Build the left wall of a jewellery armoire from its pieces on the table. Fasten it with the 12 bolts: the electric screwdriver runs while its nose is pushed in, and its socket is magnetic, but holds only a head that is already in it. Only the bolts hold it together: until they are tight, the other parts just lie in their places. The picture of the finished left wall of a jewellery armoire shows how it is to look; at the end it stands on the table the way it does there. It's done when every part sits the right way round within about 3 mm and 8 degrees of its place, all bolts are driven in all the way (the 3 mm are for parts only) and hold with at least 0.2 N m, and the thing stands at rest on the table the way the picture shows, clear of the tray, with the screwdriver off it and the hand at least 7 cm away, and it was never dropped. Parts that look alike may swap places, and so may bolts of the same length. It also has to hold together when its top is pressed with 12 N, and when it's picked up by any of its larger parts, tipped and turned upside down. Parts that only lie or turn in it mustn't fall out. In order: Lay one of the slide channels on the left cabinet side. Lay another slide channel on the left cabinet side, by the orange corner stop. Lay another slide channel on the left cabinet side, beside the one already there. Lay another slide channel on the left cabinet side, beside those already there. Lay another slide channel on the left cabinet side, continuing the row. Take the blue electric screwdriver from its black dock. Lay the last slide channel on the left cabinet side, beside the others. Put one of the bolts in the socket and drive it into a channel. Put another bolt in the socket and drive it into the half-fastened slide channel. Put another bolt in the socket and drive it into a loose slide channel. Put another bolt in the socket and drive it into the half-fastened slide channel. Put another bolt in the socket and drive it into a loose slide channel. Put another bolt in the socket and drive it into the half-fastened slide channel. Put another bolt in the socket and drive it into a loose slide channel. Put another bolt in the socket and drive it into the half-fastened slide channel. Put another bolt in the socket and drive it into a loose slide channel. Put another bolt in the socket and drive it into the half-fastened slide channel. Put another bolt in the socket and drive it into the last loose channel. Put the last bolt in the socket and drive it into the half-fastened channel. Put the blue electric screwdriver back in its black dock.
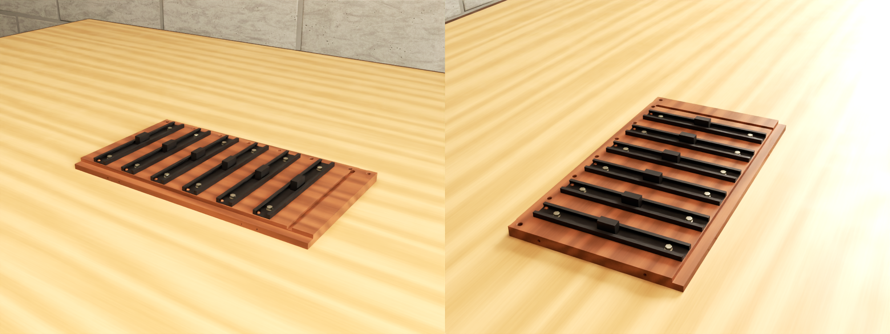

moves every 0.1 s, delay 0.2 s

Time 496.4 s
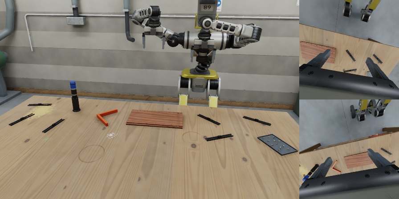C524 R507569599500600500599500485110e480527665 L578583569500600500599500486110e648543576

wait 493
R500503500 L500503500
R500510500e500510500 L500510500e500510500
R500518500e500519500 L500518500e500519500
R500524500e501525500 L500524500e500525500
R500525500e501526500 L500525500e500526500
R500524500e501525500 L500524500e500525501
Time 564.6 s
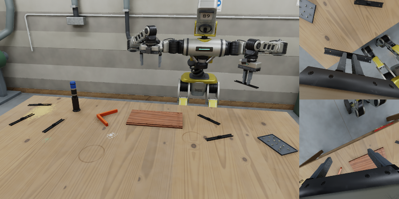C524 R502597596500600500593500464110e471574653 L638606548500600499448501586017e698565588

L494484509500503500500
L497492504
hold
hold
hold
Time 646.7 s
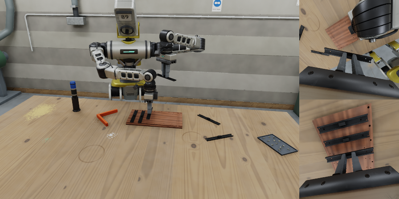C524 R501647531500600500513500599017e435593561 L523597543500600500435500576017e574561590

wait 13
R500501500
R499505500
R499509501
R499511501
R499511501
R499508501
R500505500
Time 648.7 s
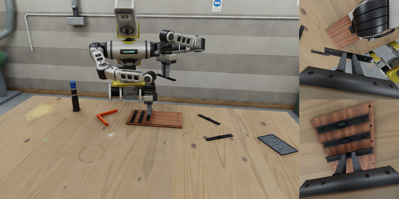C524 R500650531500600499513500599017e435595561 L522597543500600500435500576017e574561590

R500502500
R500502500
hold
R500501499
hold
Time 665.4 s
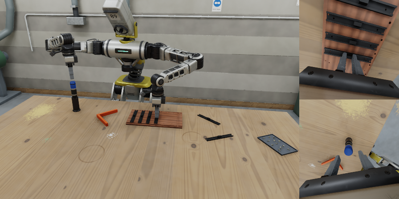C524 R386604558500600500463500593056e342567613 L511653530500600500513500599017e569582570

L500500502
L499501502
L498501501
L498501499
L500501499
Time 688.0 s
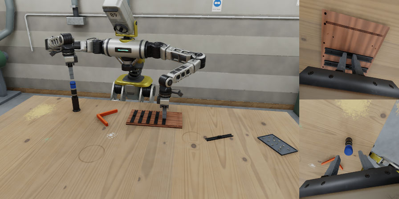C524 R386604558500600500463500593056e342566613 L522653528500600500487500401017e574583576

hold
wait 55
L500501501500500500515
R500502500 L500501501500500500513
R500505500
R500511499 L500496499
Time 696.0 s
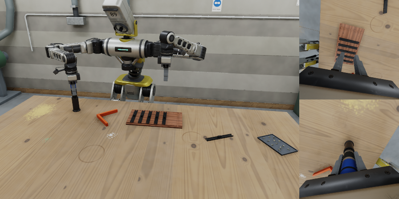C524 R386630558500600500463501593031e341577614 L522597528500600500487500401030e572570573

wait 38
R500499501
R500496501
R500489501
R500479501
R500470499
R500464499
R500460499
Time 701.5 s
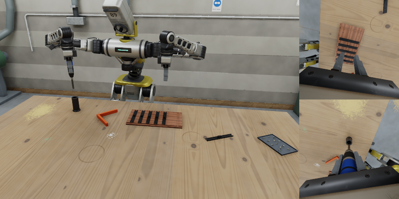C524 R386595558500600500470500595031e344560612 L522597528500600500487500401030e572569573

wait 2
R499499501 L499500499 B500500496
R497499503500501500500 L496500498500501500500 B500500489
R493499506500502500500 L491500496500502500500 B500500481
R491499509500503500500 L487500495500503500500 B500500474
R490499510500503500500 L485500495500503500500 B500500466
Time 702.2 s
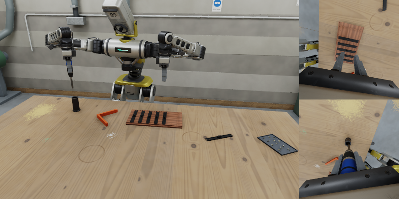C524 R384595560500600500473500596031e343560615 L519597527500600500484500401030e570569571

R491499510500503500500 L485500495500503500500 B500500459
R491499511500504500500 L485500495500503500500 B500500453
R492499511 L486500496500503500500 B500500447
R493499510500503500500 L487500497500503500500 B500500441
R494500510500503500500 L488500498500503500500 B500500436
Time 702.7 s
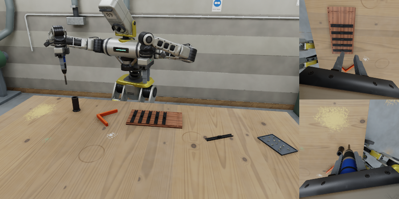C524 R368595579500600500494500600031e337561637 L493597518500600500465500406030e554568553

R495500509500503500500 L488500499500503500500 B500500431
R496499509500502500500 L489500500500503500500 B500500427
R496499509500502500500 L490500500 B500500423
R497499508500502500500 L491500501499502500500 B500500420
R498499506500502500500 L492500501 B500500417
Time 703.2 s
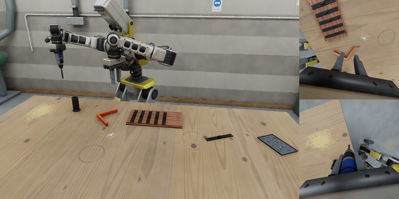C524 R352595610500600500523500597031e339563674 L453597515501600501438501421030e523567532

R499499505 L494500501500502501500 B500500415
R500499505500501500500 L496500501 B500500415
L498500501 B500500415
L499500501 B500500415
R500499500 B500500415
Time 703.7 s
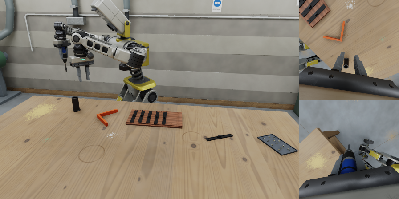C524 R346595649500600499554500584031e354563714 L410597526500600500416500446030e482567519

B500500417
R500499499 L502499499 B500500419
R500499497 L504499497500499500500 B500500422
R499499495501499500500 L505500496 B500500426
R498499493501498500500 L505500495500499500500 B500500431
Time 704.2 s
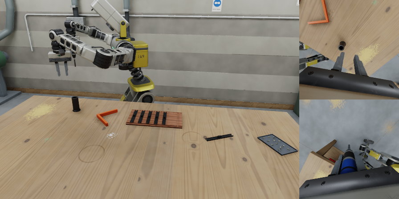C524 R352595685500600499577500563031e380563744 L376597548500600500403500474030e442567520

R497499493500498500500 L506500494500498500500 B500500435
R496499493500498500500 L506500493500498500500 B500500440
R496499492500498500500 L507500492500498500500 B500500446
R495499490500497500500 L507500490500497500500 B500500452
R494499490500497501500 L507500490500497500500 B500500458
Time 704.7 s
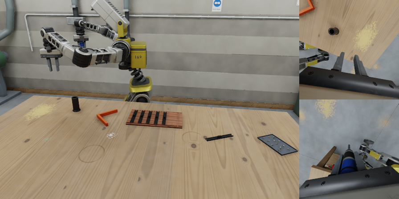C524 R363595707500600500589500546031e404563760 L357597568500600500400500496030e414567528

R493499490500497501500 L507500489500497500500 B500500465
R493499490500497500500 L508500488500497500500 B500500473
R493499488500497500500 L509500487500497500500 B500500480
R492499488500497500500 L509500487500497500500 B500500488
R492499488500497500500 L508500486500496500500
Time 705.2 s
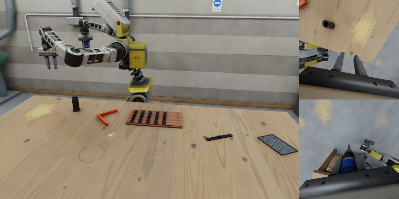C524 R368595715500600500592500539031e417562764 L352597577500600500400500503030e402568532

R492499489500497500500 L508500487500497500500 B496500499
R494499491500497500500 L506500490500498500500 B489500500
R498499495 L505499494 B480500500
L503499497500499500500 B472500500
R500499499 L502500498 B464500500
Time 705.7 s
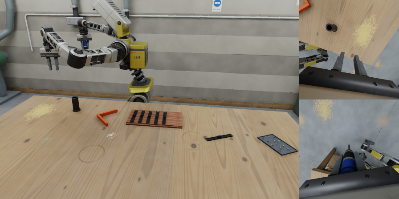C524 R368595711500600500591500542031e416561761 L357597572500600500400500500030e407569529

B457500500
B451500500
B445500500
B440500500
B436500500
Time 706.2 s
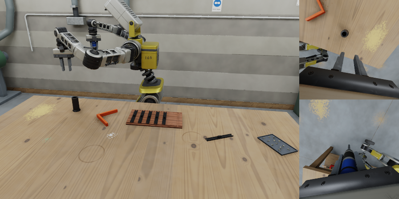C524 R390595708500600500591500542031e435561758 L379597569500600500400500499030e427569526

B432500500
B430500500
B428500500
B428500500
B428500499
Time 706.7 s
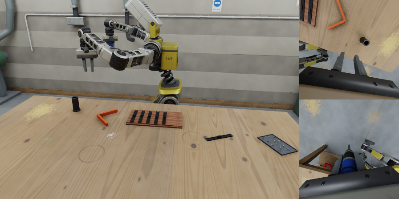C524 R425595703500600500591500542031e469561753 L415597564500600500400500499030e462569522

B429500499
B431500500
B435500501
B439500500
B443500500
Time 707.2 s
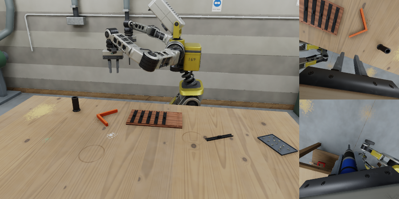C524 R463595698500600500591500542031e507561748 L452597559500600500400500499030e499569517

R500499500 B449500500
B455500500
B463500500
B470500500
B478500500
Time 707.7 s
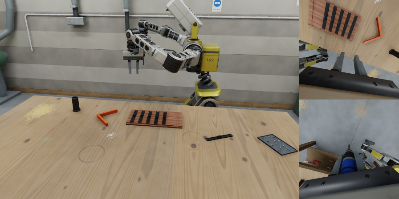C524 R490595694500600500591500542031e536561744 L480597555500600500400500499030e528569513

B485500500
hold
R499500499500499500500 L500500499 B499500504
R497500497 L501500496500499500500 B501500511
R495499492500498500500e495495494 L505500492500497500500 B501500520
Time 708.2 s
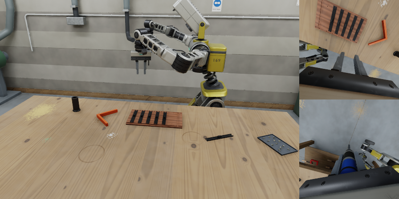C524 R499595693500600500591500542031e547561743 L488597554500600500400500499030e539569511

R493498488500497500500 L509500488500496500500 B500500529
R492499486500496500500 L511500486500496500500 B500500537
R493499485500496500500 L512500485500497500500 B501500545
R494499486500496500500 L512500486500497500500 B502500553
R494499486500496500500 L512500488500496500500 B502500559
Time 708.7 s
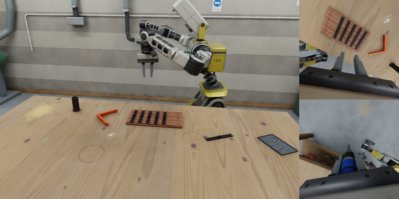C524 R490595678500600500583500556031e534559735 L500597539500600500401500484030e553570505

R496499487500497501500 L512500490500496500500 B502501565
R497499488500497501500 L511500491500497500500 B502501571
R498499489500497500500 L510500492500498500500 B502500575
R498499490500497500500 L509500495500498500500 B502500578
R499499493 L508500497500498500500 B502500581
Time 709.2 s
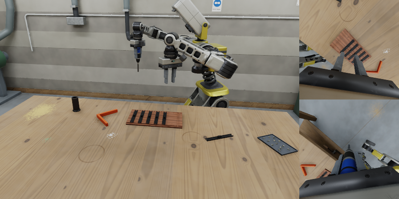C524 R479595644500600500563500578031e507559711 L530597514500600500411500455030e589572497

R500499494500499500500 L507500497500498500500 B502500583
R501499495500499500500 L506500498 B502500584
R501499497 B503500584
L501500500 B503500583
R500499501 L499500500 B503500581
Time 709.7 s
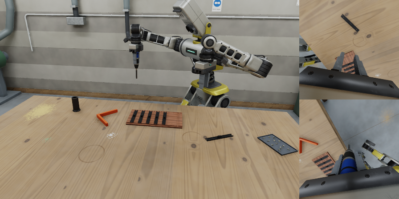C524 R479595604500600500534500594031e485558677 L570597499500600500430500429030e631572502

R499499503 L498500500 B502500577
R499499504500501500500 L495500500500501500500 B502500573
R498499506 L493500500 B502501569
R497499507500502500500 L491500500500502500500 B502501564
R496499508500502500500 L490500499500502500500 B502500557
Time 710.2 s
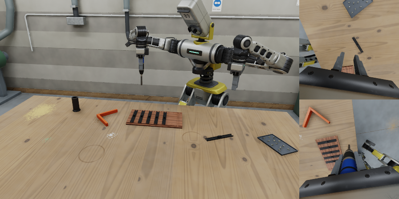C524 R489595572500600500506500600031e474559643 L605597496500600500453500412030e665572517

R494499510500503500500 L488499499500503500500 B501500550
R492499512500503500500 L485499498500503500500 B501500542
R492499512500503500500 L485500497500503500500 B501500534
R492499512500504500500 L484500497500504500500 B501500526
R491500513500504500500 L483500497500504500500 B500500517
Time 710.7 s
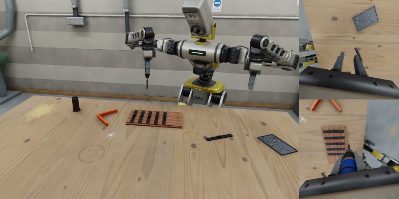C524 R498595558500600500492500600031e471559623 L623597499500600500466500406030e681571529

R491499513500504500500 L483500496500504500500e488494490 B500500508
R491499513500504500500 L483500496500504500500
R492500511500503500500 L485500497500503500500
R495501508500502500500 L491501498500502500500
L496500499
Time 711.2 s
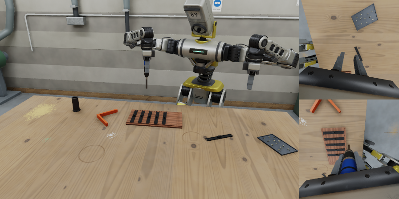C524 R496595560500600500495500600031e468559623 L620597498500600500463500407030e680569529

R500498501
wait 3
L500500500
R500499501 L499500500
R500499500 L500500500
hold
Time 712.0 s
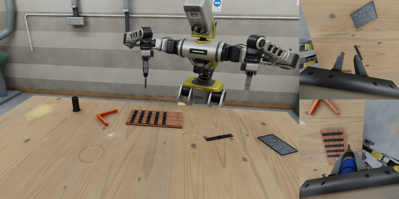C524 R495595561500600500496500600031e468559626 L618597497500600500462500408030e678569527

L501500500500500500506
L499503499500501500500
L496507498500504500500
L490515496500508500500
L484524493500513500500
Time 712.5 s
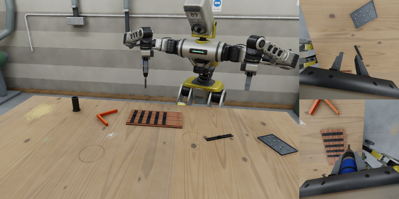C524 R495595561500600500496500600031e468559626 L618598497500600500461500408036e678570527

L480533491500517500500
L477538489500519500500
L476540488500520500500
L476540488499521500500
L476540488499521501500
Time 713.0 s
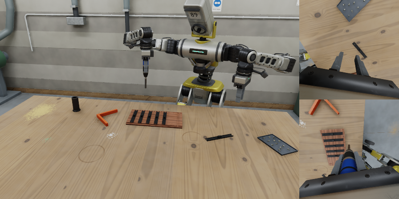C524 R495595561500600500496500600031e468559626 L608613492500600501437501422036e672573523

L475541488500521501500
L475541487500521500500
L476541486499521500500
L479538488499518500500
L483534491499514501500
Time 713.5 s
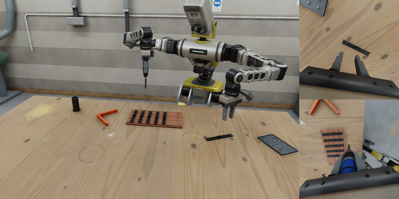C524 R495595561500600500496500600031e468559626 L595635486501600501412501452036e661581518

L488525494499510501500e487506497
L494516497
L498507499500502500500
hold
hold
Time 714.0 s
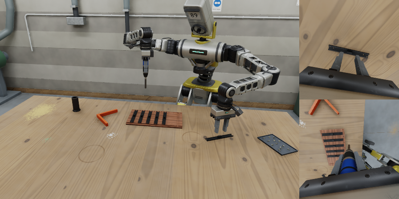C524 R495595561500600500496500600031e468560626 L588649482500600500404500470036e652586516

L500500500
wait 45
L500500500500500500496
L500507500
L500516500
L500518501
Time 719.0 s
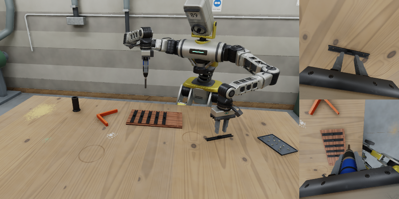C524 R495595561500600500496500600031e468560626 L588649482500600500404500471032e651586516

L500514501
L500507500
hold
hold
L500500500500500500468
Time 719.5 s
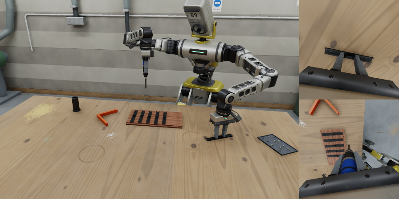C524 R495595561500600500496500600031e468560626 L588656482500600500404501471032e651589516

hold
L500500500
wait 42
L500497500
L500493501
L497487503500503500500
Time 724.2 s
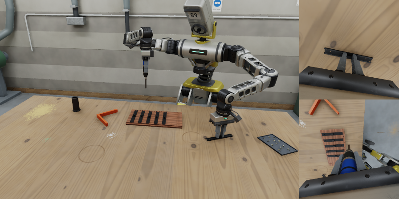C524 R495595561500600500496500600031e468560626 L588656482501600500404501471017e651589516

L493483506500508500500
L484484513500517500500
L475487521500526500500
L467492528500534500500
L463494531500538500500
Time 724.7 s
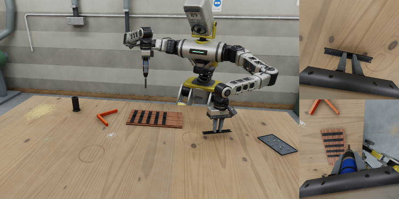C524 R495595561500600500496500600031e468560626 L583649486500600500401500488017e650587516

L461496532500540500500
L460497532500541500500
L460498532500541501500
L461497532501540501500
L461497532500540500500
